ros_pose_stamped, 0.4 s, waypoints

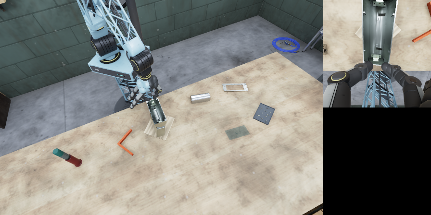R 282 422 234, -1 0 -100, 66 -76 0, 19, tips 0 -22 176, 30 125 157, 0 20 178, -30 125 157. Base. Camera 772 768 970, -49 -29 -82, -37 92 -10
pose: {position: {x: 0.2824, y: 0.4220, z: 0.2338}, orientation: {x: -0.937, y: -0.350, z: 0.007, w: 0.000}}
gripper: {position: 0.0188}
thumb: {thumb_x: 0.0000, thumb_y: -0.0219, thumb_z: 0.1759}
index: {index_x: 0.0303, index_y: 0.1245, index_z: 0.1569}
middle: {middle_x: 0.0000, middle_y: 0.0202, middle_z: 0.1779}
ring: {ring_x: -0.0303, ring_y: 0.1248, ring_z: 0.1569}
base: {forward: 0.0000, left: 0.0000, turn_left: 0.000}

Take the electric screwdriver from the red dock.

pose: {position: {x: 0.2818, y: 0.4222, z: 0.2383}, orientation: {x: -0.937, y: -0.350, z: 0.001, w: 0.000}}
gripper: {position: 0.0202}
thumb: {thumb_x: 0.0000, thumb_y: -0.0226, thumb_z: 0.1759}
index: {index_x: 0.0303, index_y: 0.1252, index_z: 0.1564}
middle: {middle_x: 0.0000, middle_y: 0.0209, middle_z: 0.1778}
ring: {ring_x: -0.0303, ring_y: 0.1250, ring_z: 0.1564}
